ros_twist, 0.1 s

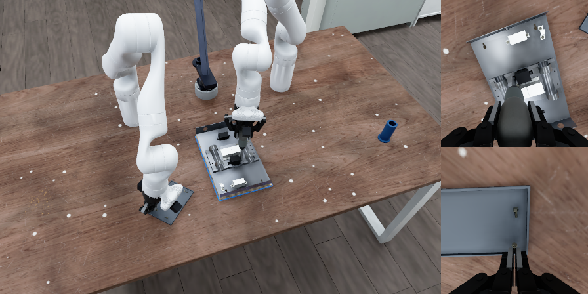R 507 -343 42, -16 -13 -98, 65 -76 0, 2. L 417 3 183, 0 -1 -100, -34 -94 1, 34. Camera 1131 -337 1096, -58 21 -78, 32 95 1

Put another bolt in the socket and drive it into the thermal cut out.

right_twist: {linear: {x: 0.000, y: 0.000, z: 0.000}, angular: {x: 0.00, y: 0.00, z: 0.00}}
right_gripper: {position: 0.000}
left_twist: {linear: {x: 0.000, y: 0.000, z: 0.000}, angular: {x: 0.00, y: 0.00, z: 0.00}}
left_gripper: {position: 0.000}
